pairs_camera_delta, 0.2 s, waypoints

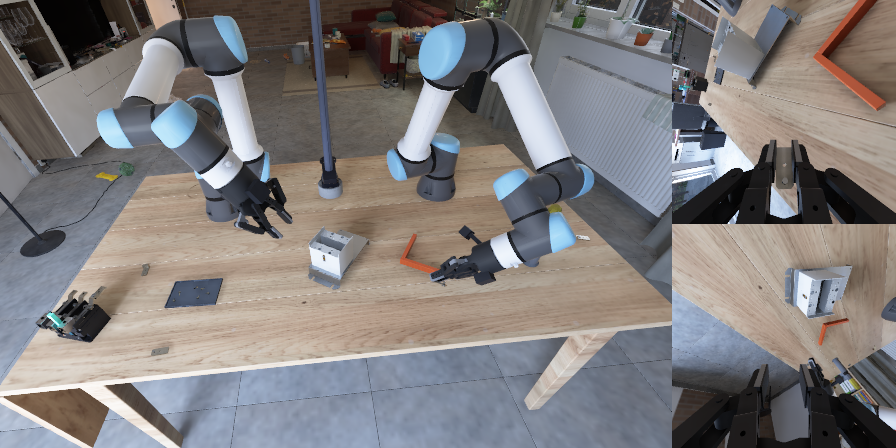R -126 -2 705, 54 62 57, 46 -78 42, 35. L 273 133 831, -70 43 57, 70 28 66, 16. Camera 760, -6 -76 -65

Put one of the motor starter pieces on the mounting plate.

R: position x=+26 y=+8 z=+17 rotation rx=-8.5 ry=-2.9 rz=-15.2 | L: position x=-38 y=-9 z=-3 rotation rx=-13.2 ry=+5.5 rz=+8.5 grip=-16
